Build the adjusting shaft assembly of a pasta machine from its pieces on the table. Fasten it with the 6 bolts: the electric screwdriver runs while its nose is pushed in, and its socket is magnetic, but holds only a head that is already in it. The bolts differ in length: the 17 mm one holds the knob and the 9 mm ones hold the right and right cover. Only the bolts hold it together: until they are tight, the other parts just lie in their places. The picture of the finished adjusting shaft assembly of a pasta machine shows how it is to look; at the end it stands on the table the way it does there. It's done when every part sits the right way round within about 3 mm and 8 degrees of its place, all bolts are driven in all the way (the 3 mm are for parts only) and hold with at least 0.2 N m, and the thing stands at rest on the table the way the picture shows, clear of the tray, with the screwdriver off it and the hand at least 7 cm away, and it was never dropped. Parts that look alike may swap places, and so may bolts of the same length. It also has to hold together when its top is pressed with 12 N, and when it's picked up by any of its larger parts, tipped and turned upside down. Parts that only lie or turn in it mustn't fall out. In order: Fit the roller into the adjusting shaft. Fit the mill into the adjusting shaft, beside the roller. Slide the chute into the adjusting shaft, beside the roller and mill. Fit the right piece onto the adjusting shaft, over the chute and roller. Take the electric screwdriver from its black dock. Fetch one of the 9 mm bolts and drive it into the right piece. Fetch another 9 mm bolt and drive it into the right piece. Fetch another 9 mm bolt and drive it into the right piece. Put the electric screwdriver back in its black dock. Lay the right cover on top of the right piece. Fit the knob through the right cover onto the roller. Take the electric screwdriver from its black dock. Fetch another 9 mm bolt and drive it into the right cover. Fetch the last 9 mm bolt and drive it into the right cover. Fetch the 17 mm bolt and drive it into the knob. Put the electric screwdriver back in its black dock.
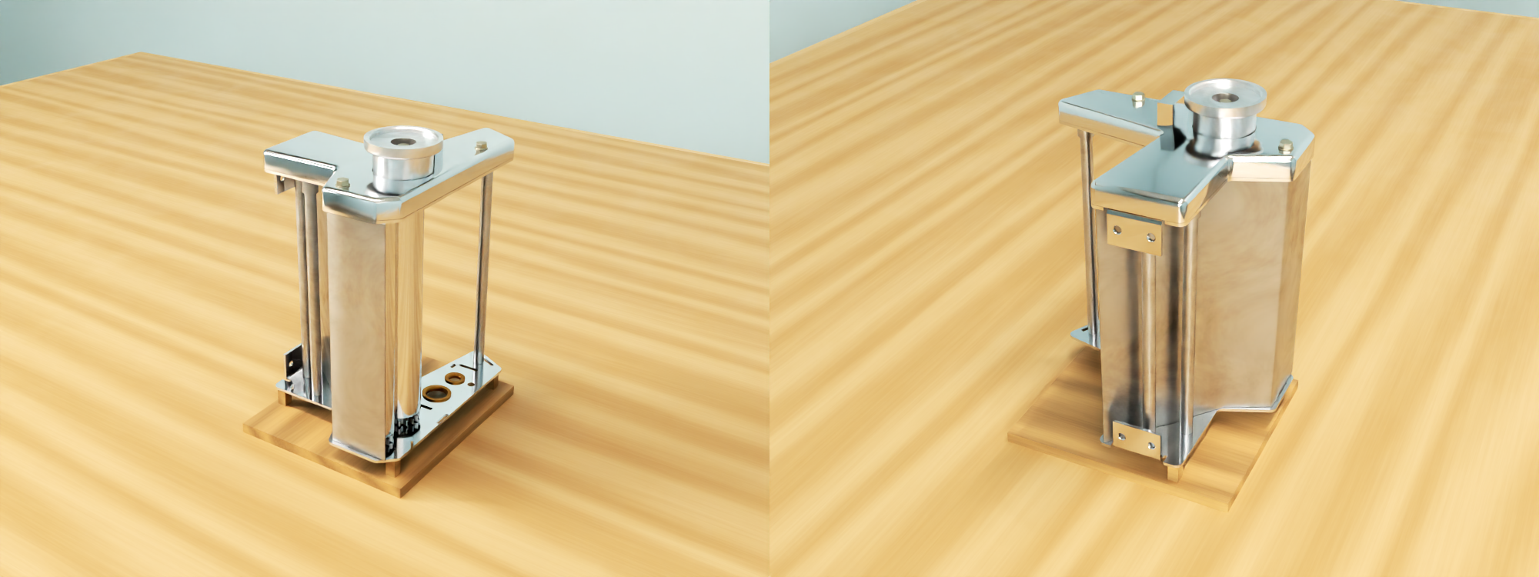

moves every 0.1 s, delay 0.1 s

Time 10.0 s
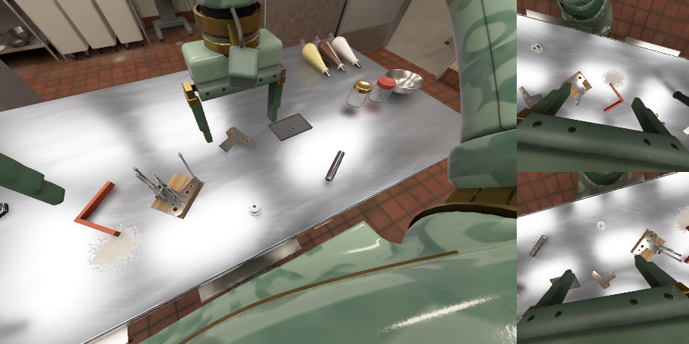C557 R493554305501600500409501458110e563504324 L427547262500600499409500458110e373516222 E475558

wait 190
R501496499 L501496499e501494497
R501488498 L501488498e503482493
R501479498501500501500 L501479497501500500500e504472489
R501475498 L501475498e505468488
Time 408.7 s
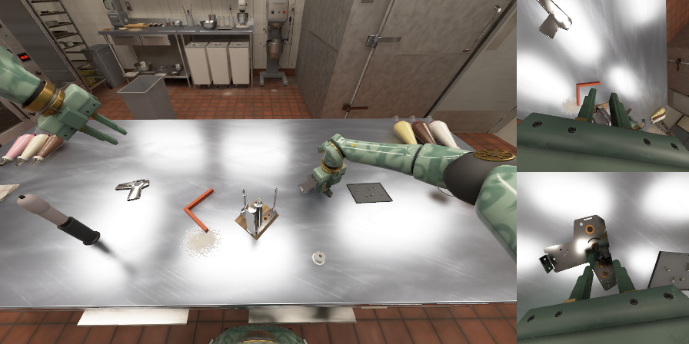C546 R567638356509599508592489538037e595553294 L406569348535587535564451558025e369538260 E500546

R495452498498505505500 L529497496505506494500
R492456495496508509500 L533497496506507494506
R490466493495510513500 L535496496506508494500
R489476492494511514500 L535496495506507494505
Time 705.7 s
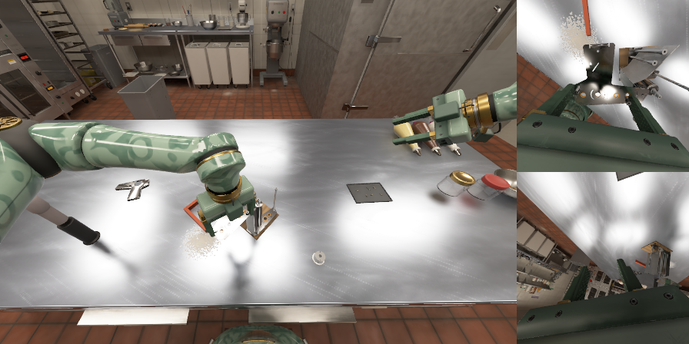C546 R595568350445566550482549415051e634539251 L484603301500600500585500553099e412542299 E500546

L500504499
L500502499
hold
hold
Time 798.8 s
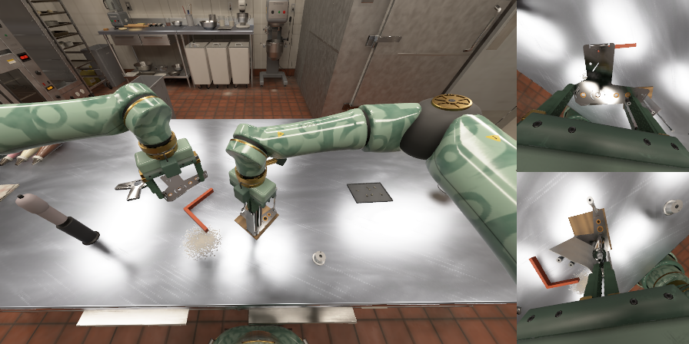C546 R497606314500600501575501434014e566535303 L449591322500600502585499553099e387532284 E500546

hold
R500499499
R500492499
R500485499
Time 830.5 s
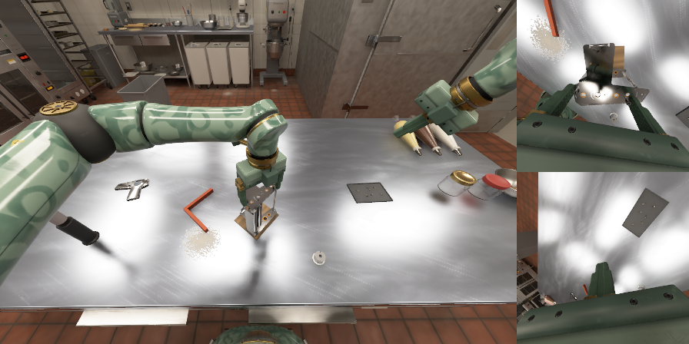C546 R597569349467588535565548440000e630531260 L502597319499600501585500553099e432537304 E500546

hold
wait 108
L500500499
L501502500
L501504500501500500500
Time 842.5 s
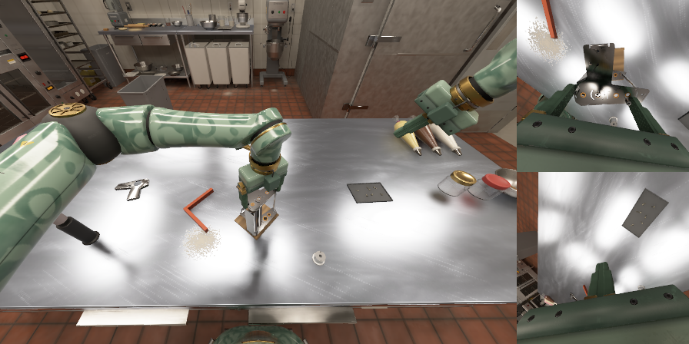C546 R597569349468588535565547440000e630531260 L503601320496600504585501553099e434538304 E500546

L500501499504500503500
L500501499503500502500
hold
L500499500
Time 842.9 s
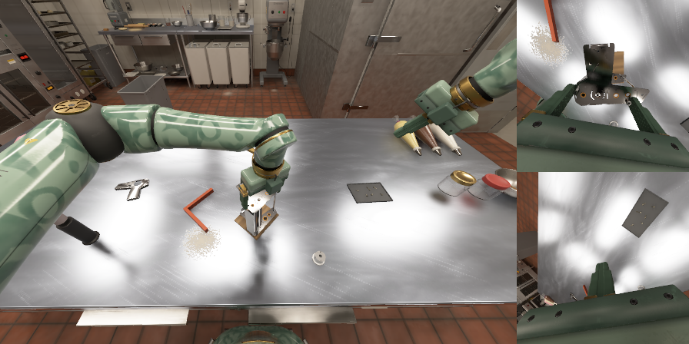C546 R597569349468588535565547440000e630531260 L503601319492599508584502554099e436537304 E500546

hold
hold
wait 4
L500500499500500501500
L500502499502500502500
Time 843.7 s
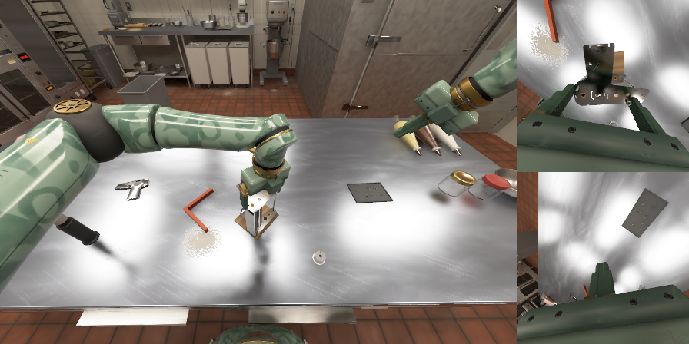C546 R597569349468588535565547440000e630531260 L503601320492599508584502554099e436537304 E500546

L501502499503500503500
L501502499
L500502499
hold
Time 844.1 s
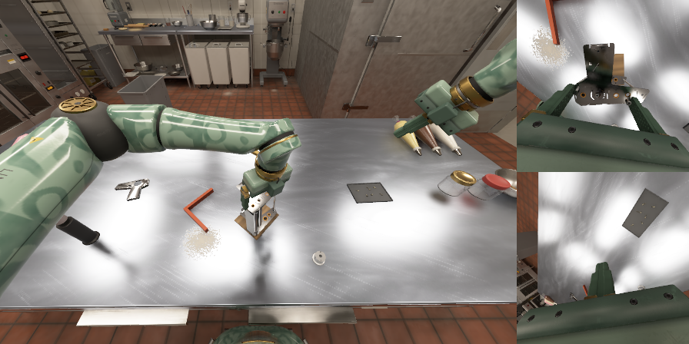C546 R597569349468588535565547440000e630531260 L503602320489599511584503554099e438536304 E500546

L500502500
L499502500
hold
L499501501
L498502501
hold
L497501501
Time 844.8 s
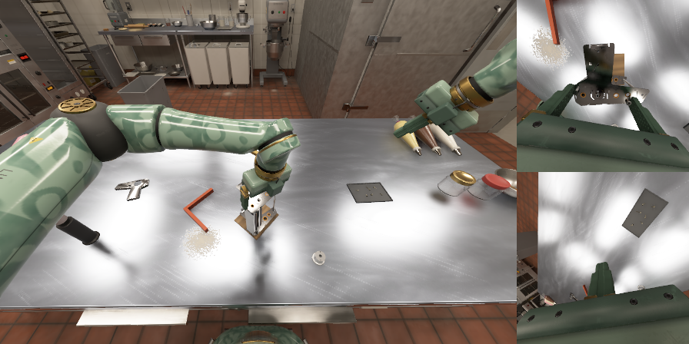C546 R597569349468588535565547440000e630531260 L503602320489599511584504554099e438537304 E500546

hold
L499499501499500499500
L499499501497500497500
L499499501495500494500
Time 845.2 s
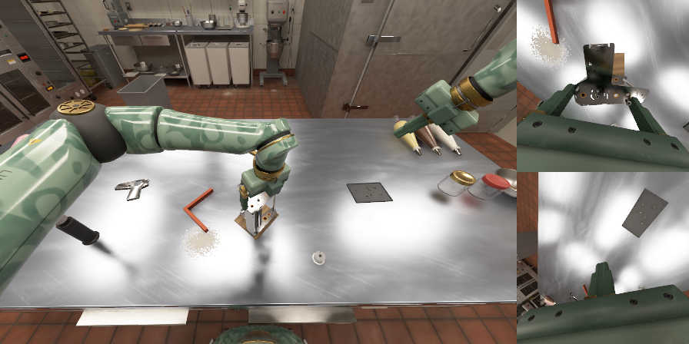C546 R597569349468588535565547440000e630531260 L502603320491599509584503553099e437537304 E500546

L499499501495500493500
L499500500495500494500
L499501500
L500502500
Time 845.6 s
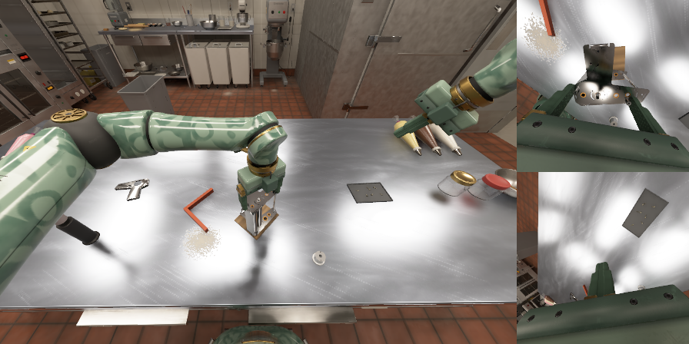C546 R597569349468588535565547440000e630531260 L503603320499600502585500553099e432540304 E500546

L500502500
L500502500
hold
hold
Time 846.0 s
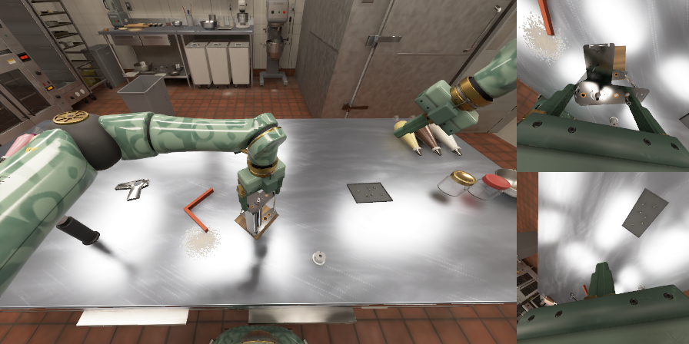C546 R597569349468588535565547440000e630531260 L503604320500600501585500553099e432541304 E500546

hold
hold
hold
hold
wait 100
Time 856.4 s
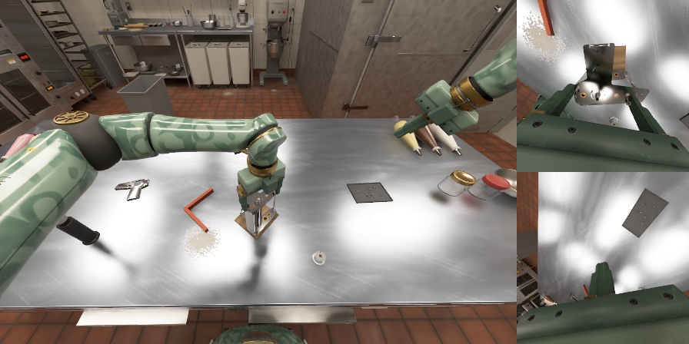C546 R597569349468588535565547440000e630531260 L503604320500600501585500553099e432541304 E500546

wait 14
L500499500500500499500
L500499500501499497500
L500499500501499496500
L500500500501499497500
L500501499500500498500
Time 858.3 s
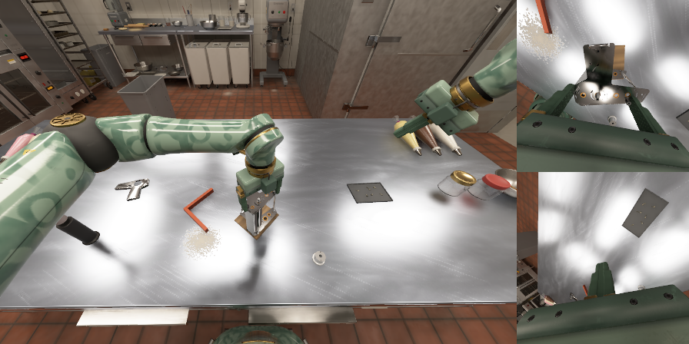C546 R597569349468588535565547440000e630531260 L503604320503600502584496554099e430542304 E500546

L500501499
L500502499
hold
hold
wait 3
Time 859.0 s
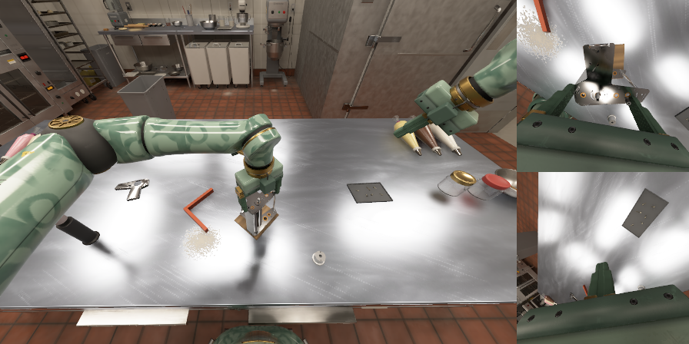C546 R597569349468588535565547440000e630531260 L503604320504600502584495554099e430543304 E500546

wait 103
L500502500500499501500
L500502500499498503500
L499501499499497503500
L499501499500497501500
L499500499500498500500
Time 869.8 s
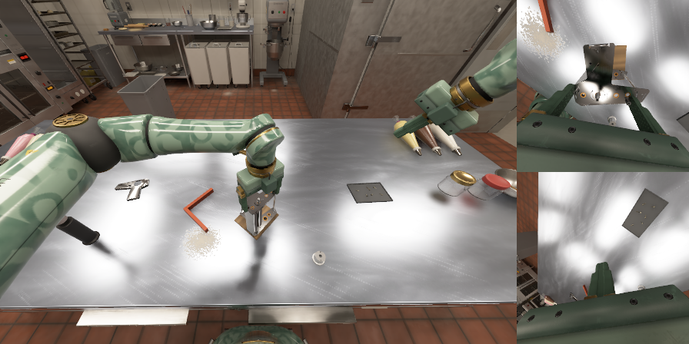C546 R597569349468588535565547440000e630531260 L502604320501600500583499556099e431542304 E500546

L499499499
L499498499
L499497499
L500497500500503500500
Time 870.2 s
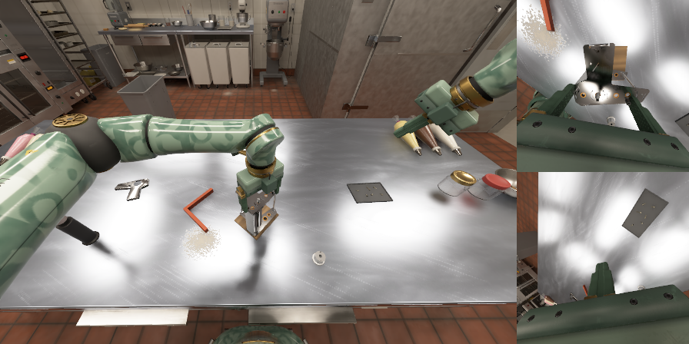C546 R597569349468588535565547440000e630530260 L502604319501600500582499558099e431542304 E500546

L501498500500505500500
L501499501500504500500
L501501501
hold
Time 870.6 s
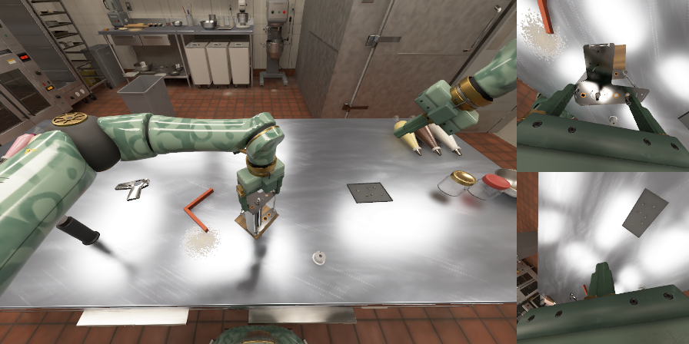C546 R597569349468588535565547440000e630531260 L503604320501600500584499554099e432542304 E500546

L500502501
L500501500
L499500499
hold
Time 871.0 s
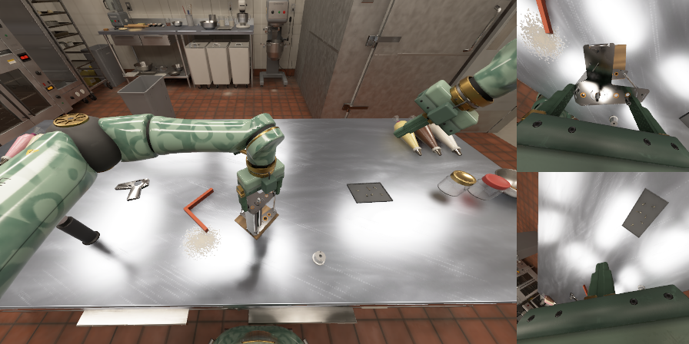C546 R597569349468588535565547440000e630531260 L503605320501600500585499553099e432542304 E500546

L499499498
L499498499
L499497499
L500497500500501501500
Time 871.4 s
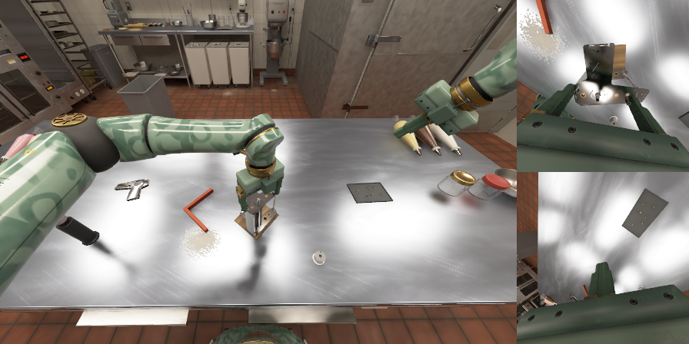C546 R597569349468588535565547440000e630530260 L502604319502600500585498553099e431542304 E500546

L501498500
L501500500500501500500
L500501500
L500502500
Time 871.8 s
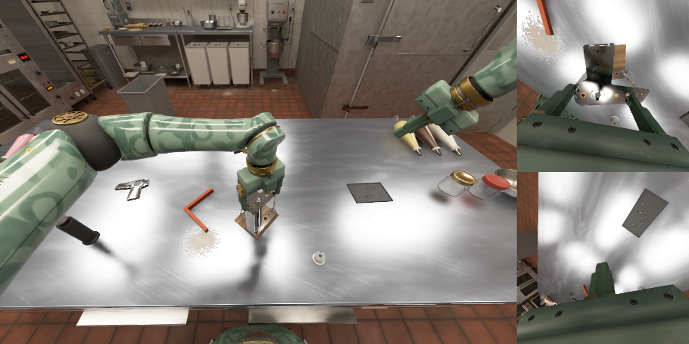C546 R597569349468588535565547440000e630531260 L503604320501600500585499552099e432542304 E500546

hold
hold
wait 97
L500500500501500499500
L500499499502501498500
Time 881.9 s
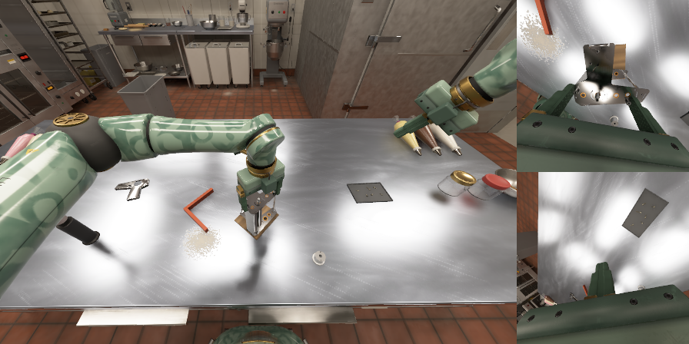C546 R597569349468588535565547440000e630531260 L503605320501600500585499552099e432542304 E500546

L501500499502501498500
L501500500501501498500
L501501500500500498500
L501501500500498498500
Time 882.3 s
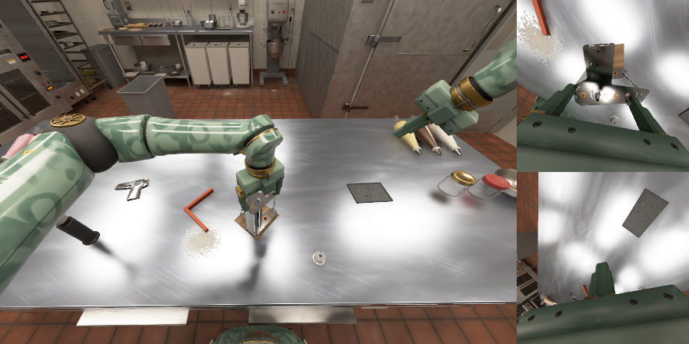C546 R597569349468588535565547440000e630531260 L503604320503600502586496551099e430542304 E500546

hold
L500500499501500499500
hold
hold
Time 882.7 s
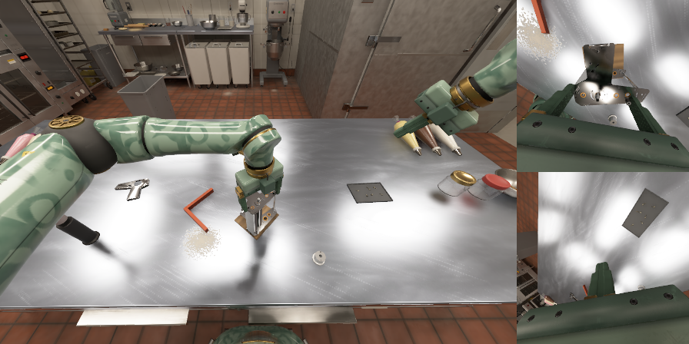C546 R597569349468588535565547440000e630531260 L503604320504600502585495552099e429543304 E500546

hold
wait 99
L500501500500499500500
L500501500499498500500
L500501500500498500500
